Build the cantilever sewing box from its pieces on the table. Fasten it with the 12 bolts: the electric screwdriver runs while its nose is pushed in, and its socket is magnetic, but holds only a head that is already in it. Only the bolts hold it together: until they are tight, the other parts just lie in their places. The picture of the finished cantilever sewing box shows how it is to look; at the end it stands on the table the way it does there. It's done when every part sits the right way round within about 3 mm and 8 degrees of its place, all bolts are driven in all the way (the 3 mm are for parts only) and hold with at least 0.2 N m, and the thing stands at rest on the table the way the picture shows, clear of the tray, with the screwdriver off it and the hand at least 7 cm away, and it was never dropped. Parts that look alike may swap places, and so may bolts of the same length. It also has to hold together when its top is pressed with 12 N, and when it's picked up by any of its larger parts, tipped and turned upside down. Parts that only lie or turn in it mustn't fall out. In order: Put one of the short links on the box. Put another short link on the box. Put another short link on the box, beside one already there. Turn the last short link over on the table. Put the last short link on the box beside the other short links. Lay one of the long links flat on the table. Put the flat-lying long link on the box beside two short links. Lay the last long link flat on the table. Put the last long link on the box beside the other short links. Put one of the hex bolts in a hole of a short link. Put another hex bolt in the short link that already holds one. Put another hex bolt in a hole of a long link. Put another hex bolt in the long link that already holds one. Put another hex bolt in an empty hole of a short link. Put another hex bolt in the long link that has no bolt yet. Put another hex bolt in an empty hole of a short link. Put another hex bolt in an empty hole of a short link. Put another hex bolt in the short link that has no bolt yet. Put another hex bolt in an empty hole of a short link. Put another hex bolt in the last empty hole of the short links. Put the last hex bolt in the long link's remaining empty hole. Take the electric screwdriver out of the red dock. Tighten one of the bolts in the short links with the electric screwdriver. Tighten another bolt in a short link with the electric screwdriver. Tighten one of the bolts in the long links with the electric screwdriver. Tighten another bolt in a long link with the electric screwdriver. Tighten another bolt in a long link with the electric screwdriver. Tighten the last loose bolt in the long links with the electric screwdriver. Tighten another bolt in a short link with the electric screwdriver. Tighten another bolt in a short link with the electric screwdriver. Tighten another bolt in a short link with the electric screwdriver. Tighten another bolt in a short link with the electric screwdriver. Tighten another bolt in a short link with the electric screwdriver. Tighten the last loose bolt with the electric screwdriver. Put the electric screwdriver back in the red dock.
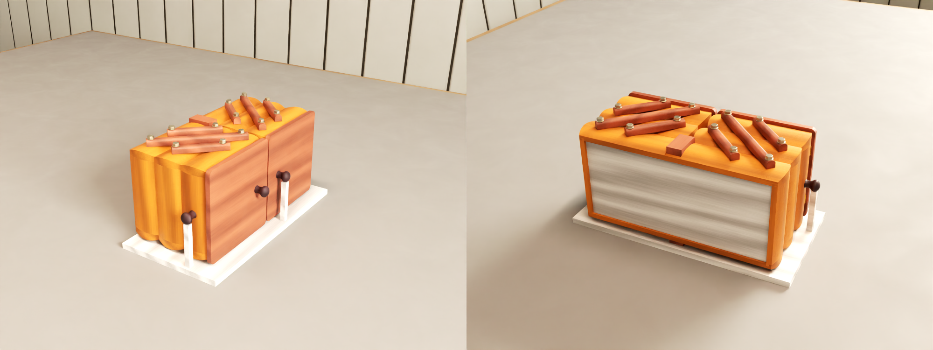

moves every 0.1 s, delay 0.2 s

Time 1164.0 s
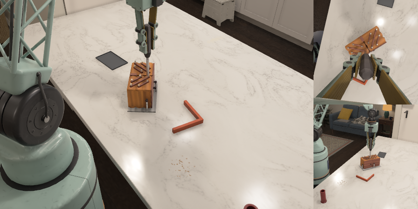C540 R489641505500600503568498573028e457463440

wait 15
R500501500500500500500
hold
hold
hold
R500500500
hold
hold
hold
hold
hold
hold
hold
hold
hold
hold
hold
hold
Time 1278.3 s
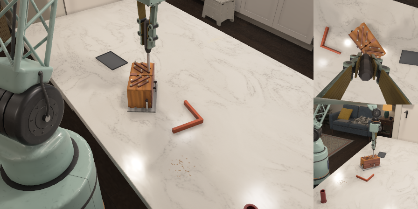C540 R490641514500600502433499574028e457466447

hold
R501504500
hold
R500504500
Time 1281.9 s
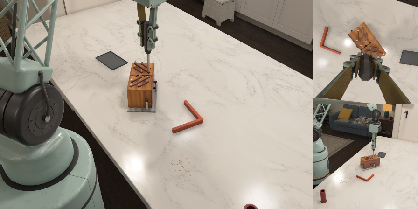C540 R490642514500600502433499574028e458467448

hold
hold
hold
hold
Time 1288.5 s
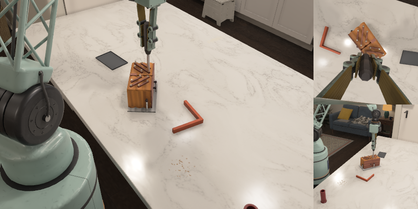C540 R490643514500600502433499574028e458467448

hold
hold
hold
hold
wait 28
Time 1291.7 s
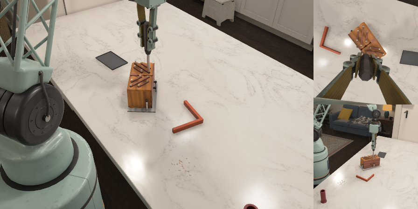C540 R490643514500600502433499574028e458467448

hold
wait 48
R500501500500499500500
R500499500500497500500
R500499500500497500500
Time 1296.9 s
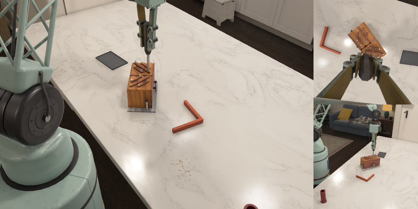C540 R490643514500600502433499574028e458467448

R500499500500497500500
R500498500
R500498500
R500496500
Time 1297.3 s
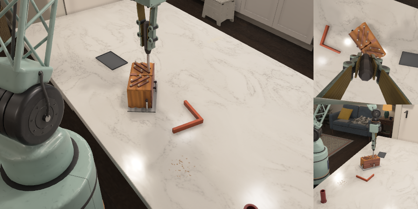C540 R490642514500600502430499571028e457466448

R500495500
R500495500
R500497500
hold
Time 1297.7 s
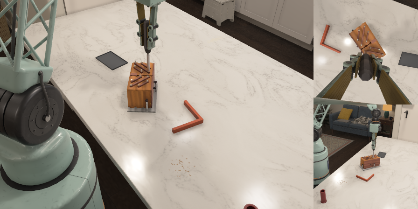C540 R490641514500600502430499571028e457466447

hold
hold
hold
hold
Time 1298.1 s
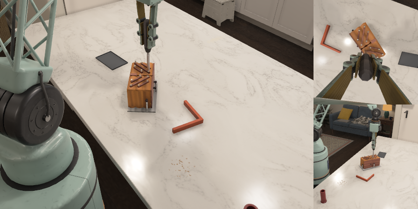C540 R490641514500600502430499571028e457466447

hold
hold
hold
hold
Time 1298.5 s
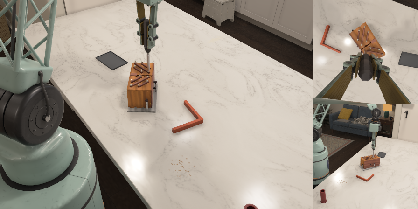C540 R490641514500600502430499571028e457466447

hold
hold
hold
hold
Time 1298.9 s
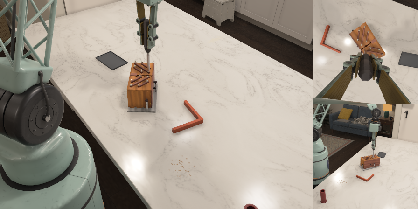C540 R490641514500600502430499571028e457466447

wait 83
R500497501
R498495503
R492494508
R487496514
R483499519
R482500521
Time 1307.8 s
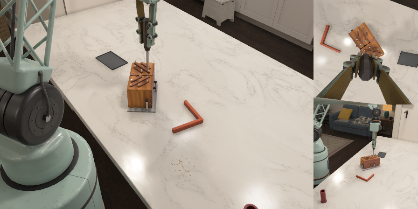C540 R489639515500600502430499571028e456466446

R481500522
R482499521
R485500518
R488500514
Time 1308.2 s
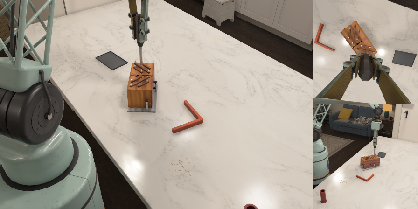C540 R481639524501600501430500571028e452467452

R492500508
R497499504
R500500501
hold
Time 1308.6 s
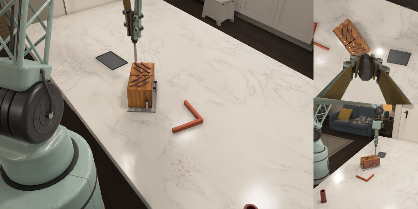C540 R475640530501600501430500571028e450469455

R500501500
R499501500500501500500
R499501500500508500500
R500501500500517500500
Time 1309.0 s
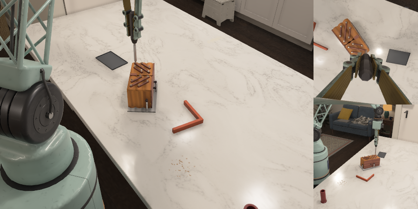C540 R475640530500600502430499571028e450469456

R500501500500528500500
R500501500500537500500
R499501500500540500500
R499501500500541500500
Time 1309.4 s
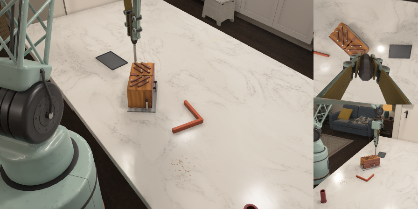C540 R475640530500600502449499586028e450469456

R500501500500541500500
R500501500500541501500
R500501500500540501500
R500501500500541500500
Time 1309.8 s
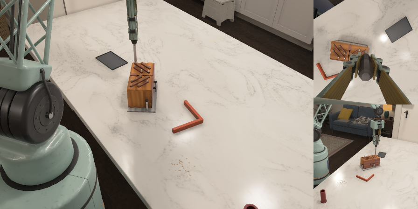C540 R475641530501600501515499599028e450469456

R500501500500537500500
R500501500500528500500
R500501500500518501500
R500501500500508500500
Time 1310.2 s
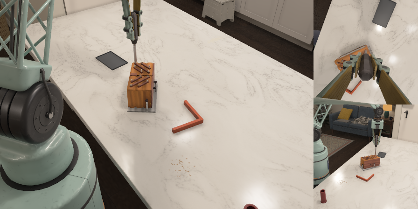C540 R475641530501600501566499575028e450469456

R500501500500502500500
hold
hold
hold
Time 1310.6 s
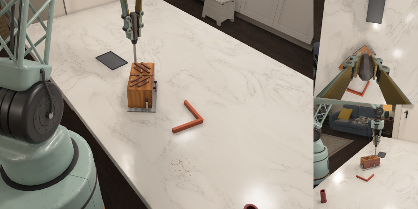C540 R475641530501600501574499567028e450469456

hold
hold
hold
hold
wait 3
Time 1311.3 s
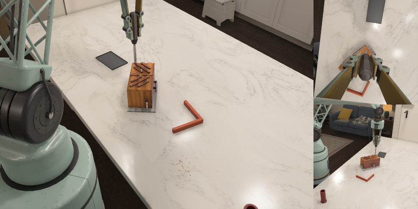C540 R475641530501600501574499567028e450469456

hold
hold
hold
hold
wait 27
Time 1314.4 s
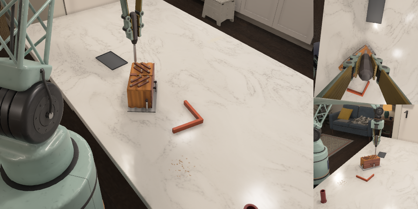C540 R475641530501600501574499567028e450469456

hold
hold
hold
hold
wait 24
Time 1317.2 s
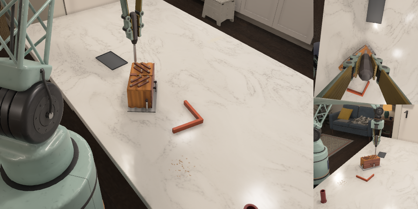C540 R475641530501600501574499567028e450469456

hold
hold
hold
hold
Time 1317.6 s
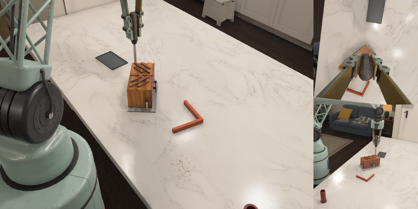C540 R475641530501600501574499567028e450469456

hold
hold
hold
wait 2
R500502499500500500500
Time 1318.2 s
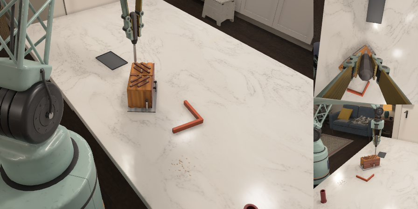C540 R475641530501600501574499567028e450469456

hold
R500503499
R500503500
R500504500
R500504500
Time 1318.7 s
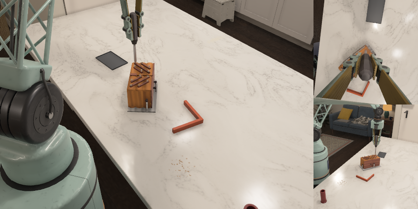C540 R475641530501600501574499567028e450469456

R500504500
R500504500
hold
R500504500
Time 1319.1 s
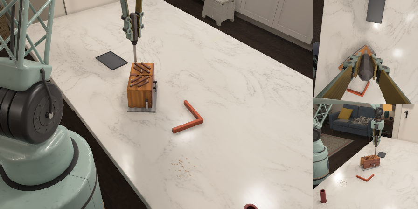C540 R475642530501600500574499567028e450470457

R500504500
hold
R500504500
R500505500
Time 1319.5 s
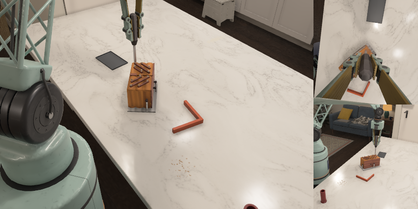C540 R475642530500600500574500567028e450470457

R500504500
R500504500
hold
hold
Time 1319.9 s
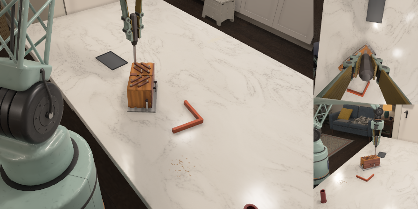C540 R475642530501600500574499567028e450470457

hold
hold
R500503500
hold
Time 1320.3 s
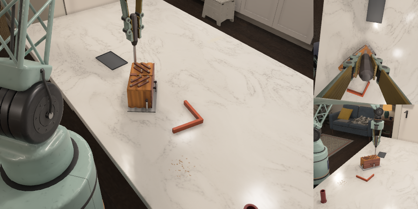C540 R475642530501600500574499567028e450470457

hold
hold
hold
hold
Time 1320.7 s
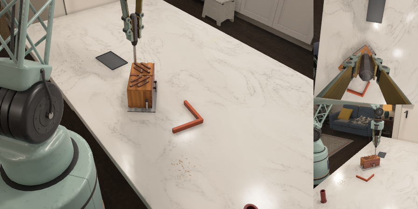C540 R475642530501600500574499567028e450470457

hold
hold
hold
hold
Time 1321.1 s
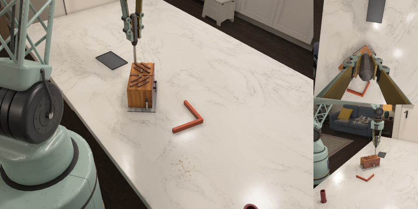C540 R475642530501600500574499567028e450470457

hold
hold
hold
hold
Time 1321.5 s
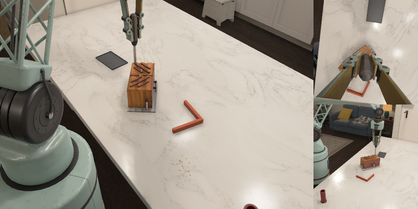C540 R475642530501600500574499567028e450470457

hold
hold
hold
hold
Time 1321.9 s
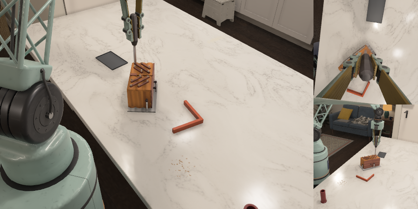C540 R475642530501600500574499567028e450470457

hold
hold
hold
hold
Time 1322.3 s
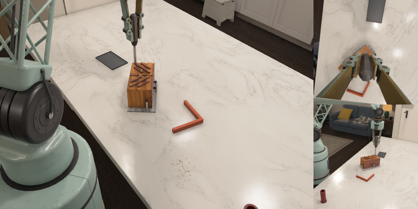C540 R475642530501600500574499567028e450470457

hold
hold
hold
hold
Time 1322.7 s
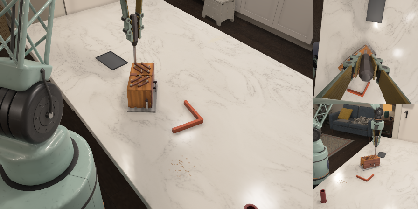C540 R475643530501600500575499567028e450470457

hold
hold
hold
hold
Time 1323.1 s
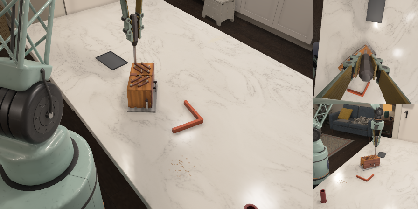C540 R475642530501600500575499567028e450470457

hold
hold
hold
hold
